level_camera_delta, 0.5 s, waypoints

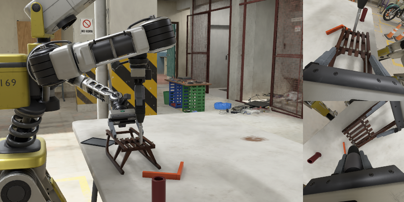R -43 189 1158, 3 100 1, 2 -1 100, 37. L -95 340 1277, 30 52 -80, -93 0 -36, 103. Base. Camera 447, 0 16 99, 100 0 0

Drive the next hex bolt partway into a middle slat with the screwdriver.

R513485501499500502490 L499505501501500500500
